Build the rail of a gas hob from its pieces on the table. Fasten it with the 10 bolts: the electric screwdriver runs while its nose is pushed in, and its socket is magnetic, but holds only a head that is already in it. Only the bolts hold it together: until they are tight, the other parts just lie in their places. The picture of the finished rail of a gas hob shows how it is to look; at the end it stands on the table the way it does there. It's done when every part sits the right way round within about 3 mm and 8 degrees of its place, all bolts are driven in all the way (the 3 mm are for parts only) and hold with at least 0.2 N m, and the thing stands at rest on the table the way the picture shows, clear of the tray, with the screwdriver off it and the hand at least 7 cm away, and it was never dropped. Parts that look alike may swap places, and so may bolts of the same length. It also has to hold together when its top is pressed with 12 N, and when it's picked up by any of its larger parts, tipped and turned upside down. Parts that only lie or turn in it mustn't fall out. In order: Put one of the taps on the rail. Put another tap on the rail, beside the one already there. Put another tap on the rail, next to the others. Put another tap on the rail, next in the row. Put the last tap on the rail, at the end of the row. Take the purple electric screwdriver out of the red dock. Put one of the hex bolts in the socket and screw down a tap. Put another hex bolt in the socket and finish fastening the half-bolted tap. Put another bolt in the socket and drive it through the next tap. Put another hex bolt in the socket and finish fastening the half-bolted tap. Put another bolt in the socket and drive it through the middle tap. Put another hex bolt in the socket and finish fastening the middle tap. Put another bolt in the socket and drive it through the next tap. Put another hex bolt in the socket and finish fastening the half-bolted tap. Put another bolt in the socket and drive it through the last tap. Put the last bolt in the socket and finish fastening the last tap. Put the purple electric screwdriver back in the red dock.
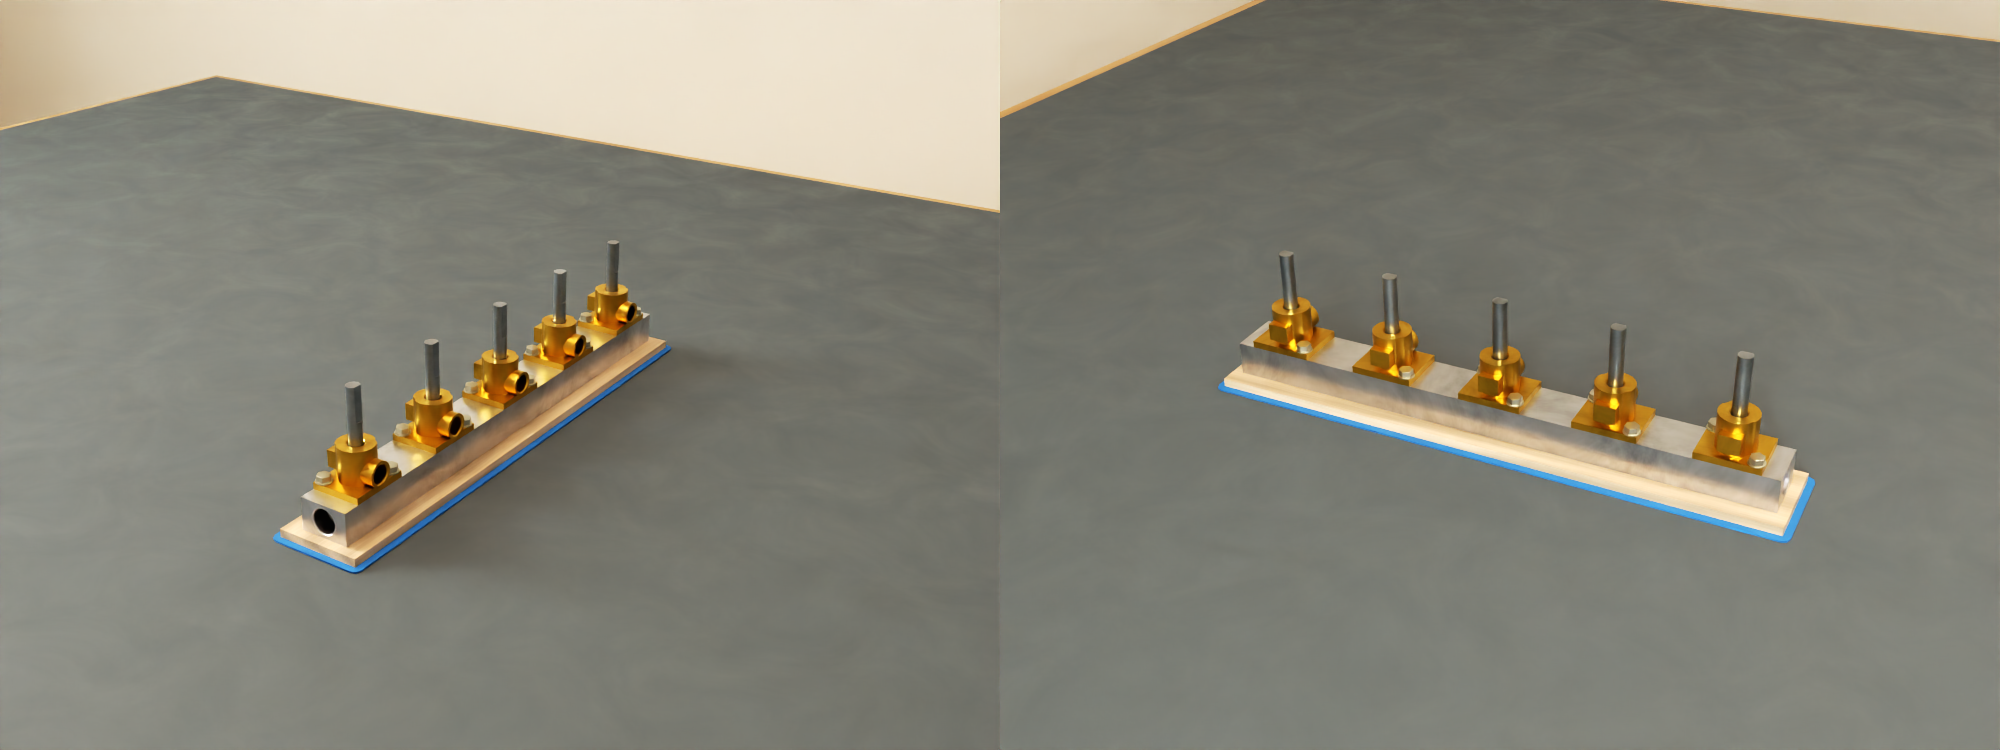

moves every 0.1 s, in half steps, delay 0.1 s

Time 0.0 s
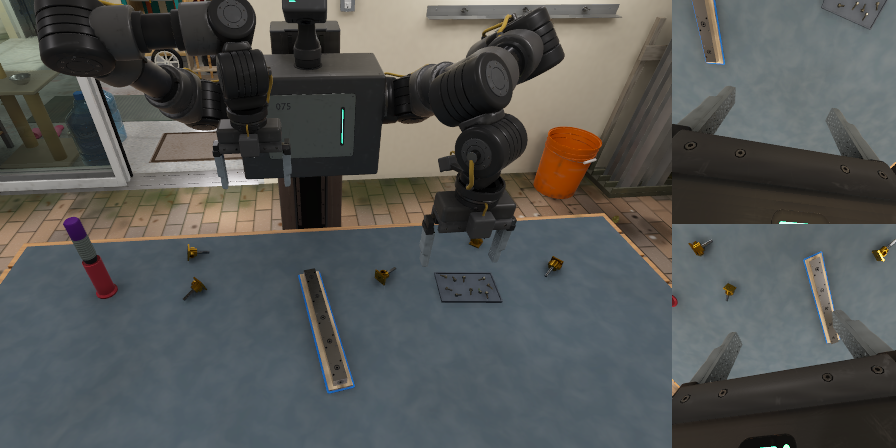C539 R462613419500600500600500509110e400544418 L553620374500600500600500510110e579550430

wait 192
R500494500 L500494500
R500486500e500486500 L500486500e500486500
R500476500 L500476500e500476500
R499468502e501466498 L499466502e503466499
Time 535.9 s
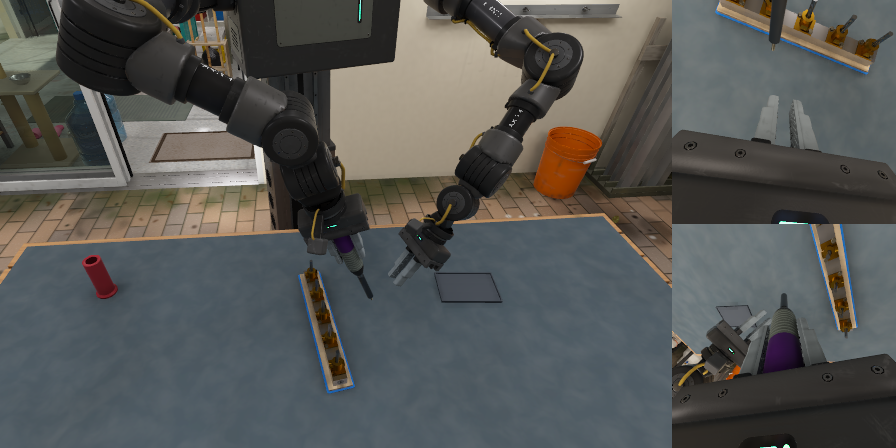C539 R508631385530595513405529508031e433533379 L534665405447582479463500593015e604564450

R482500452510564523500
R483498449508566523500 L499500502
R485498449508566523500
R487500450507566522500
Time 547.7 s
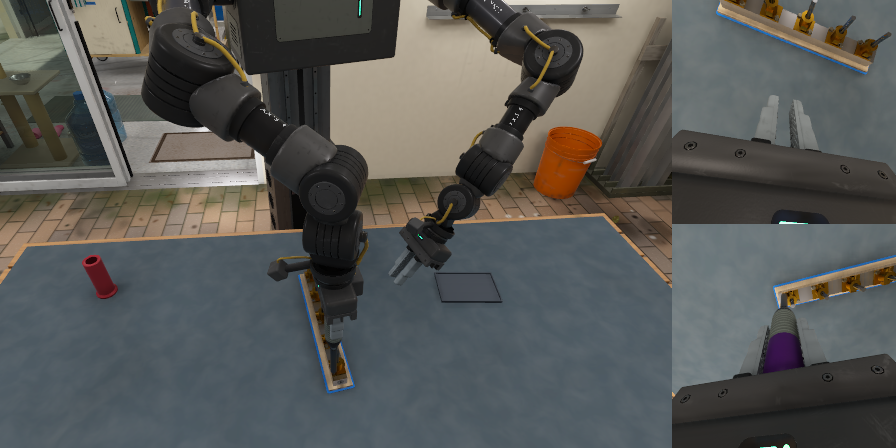C539 R500646359500600501476499597031e453546383 L534666405447582479463500593015e603564450

R496498505
R494498498
R498498495
R505498498
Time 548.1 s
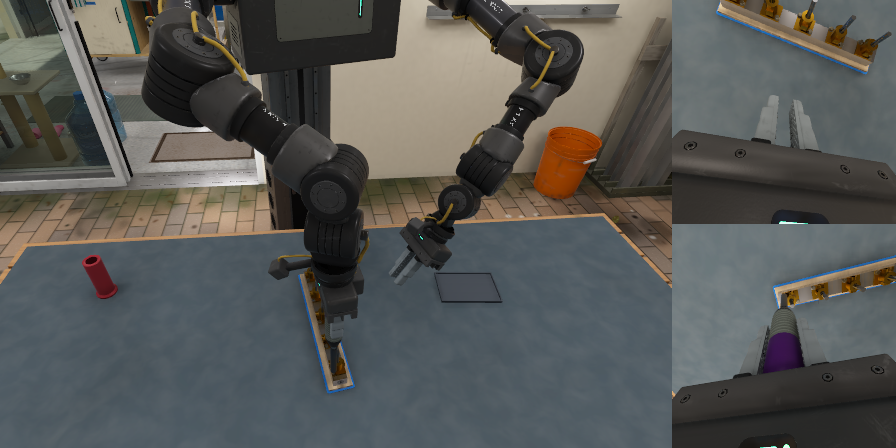C539 R500646359501600501476500597031e452546383 L534666405447582479463500593015e603564450

R505498504
R502498507
R496498505
R493498497
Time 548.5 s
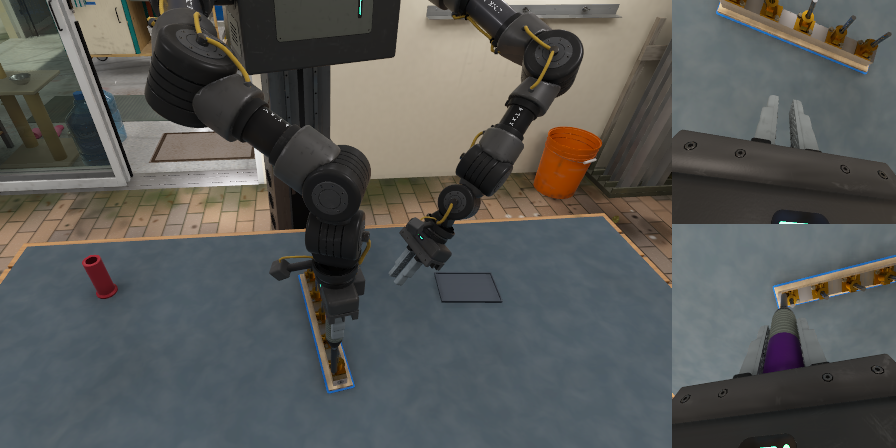C539 R500646359500600500476500597031e453546383 L534666405447582479463500593015e603564450

R498498495
R506498496
R506498500
R501498503
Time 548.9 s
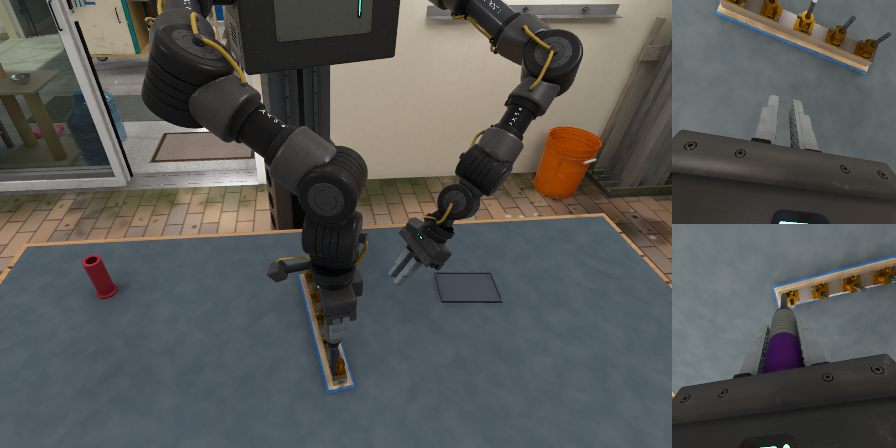C539 R500646359501600501476499597031e453547383 L534666405447582479463500593015e603564450

hold
R497498501
hold
hold
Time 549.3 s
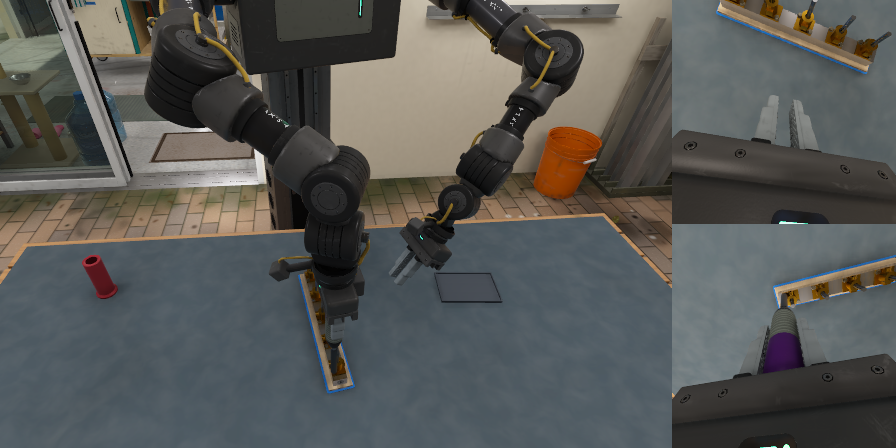C539 R500646359500600501476499597031e453547383 L534666405447582479463500593015e603564450

hold
hold
hold
R499500502
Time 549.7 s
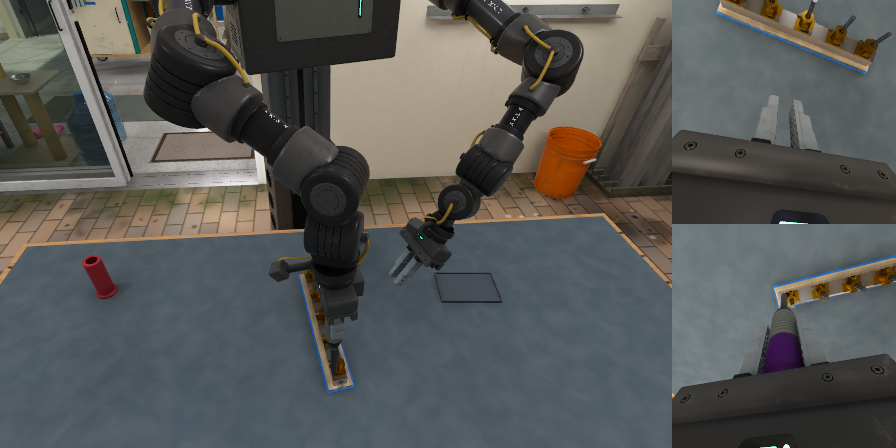C539 R500647359500600501476499597031e453547383 L534666405447582479463500593015e603564450

R499506502
R499510502
R500510500
R500508500
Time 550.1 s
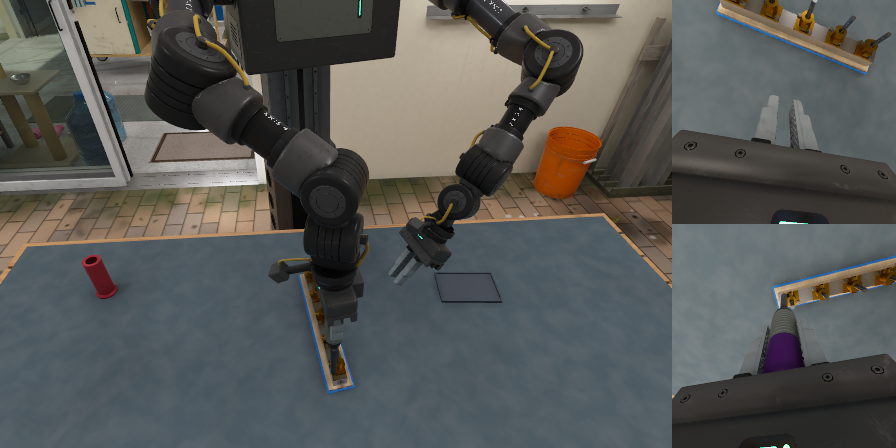C539 R500648359500600501476500597031e453548383 L534666405447582479463500593015e603564450

R499514502
R500516500
R500516500
R500514500
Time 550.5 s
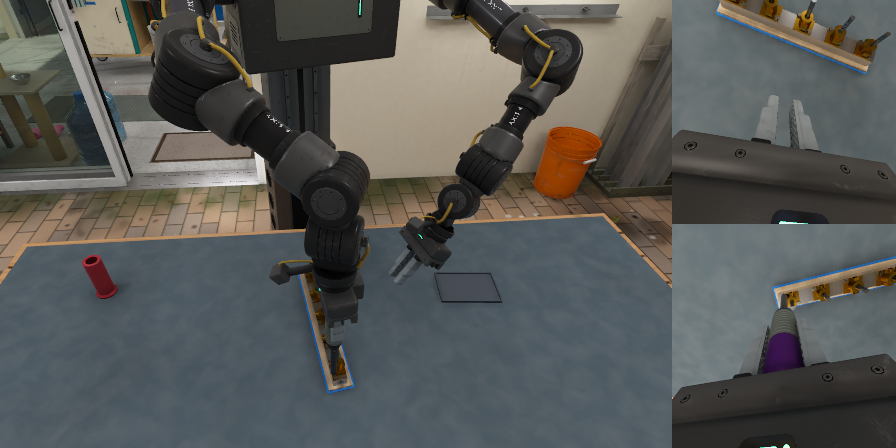C539 R500649359500600500476500597031e454548384 L534665405447582479463500593015e603564450

hold
hold
hold
hold
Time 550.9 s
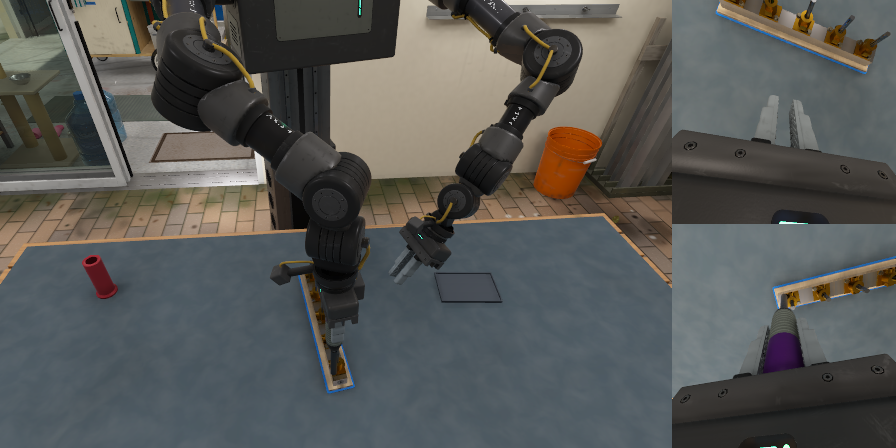C539 R500649359500600500476500597031e454549384 L534665405447582479463500593015e603564450

hold
hold
hold
hold
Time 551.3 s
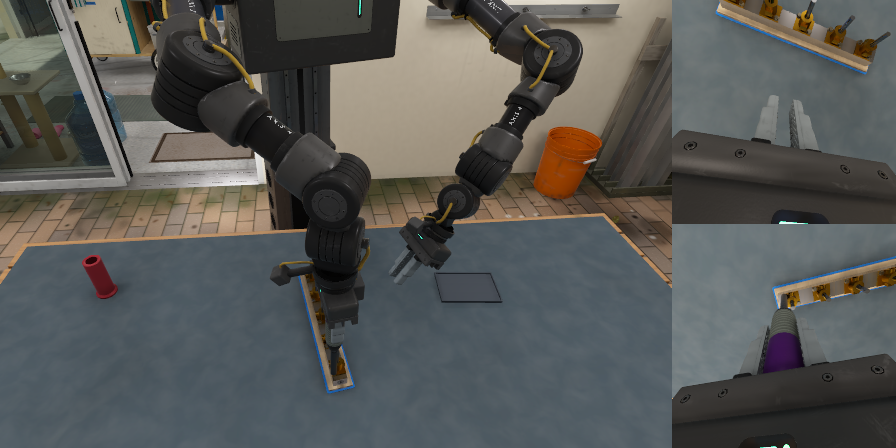C539 R500649359500600501476499597031e454549384 L534665405447582479463500593015e603564450

hold
hold
hold
hold
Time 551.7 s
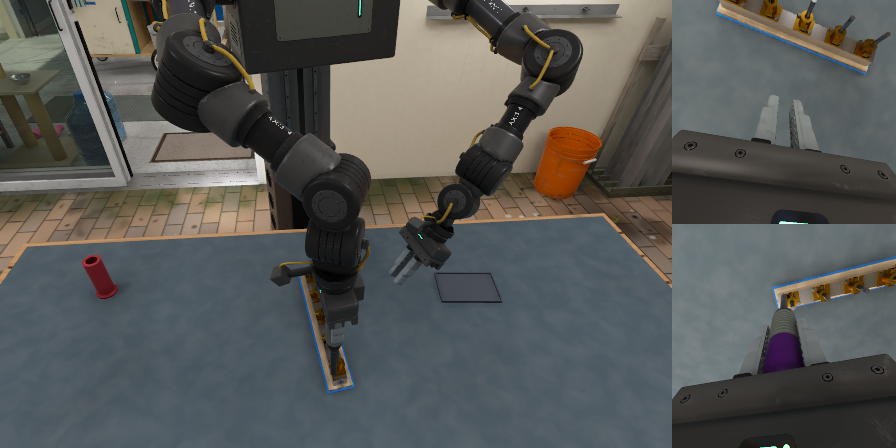C539 R500649359500600501476499597031e454549384 L534665405447582479463500593015e603564450

hold
hold
hold
hold
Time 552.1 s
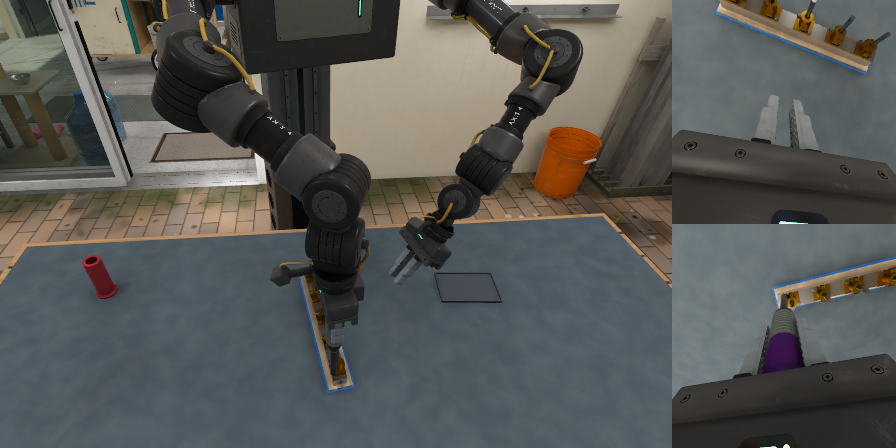C539 R500649359500600501476499597031e454549384 L534665405447582479463500593015e603564450

hold
hold
hold
hold
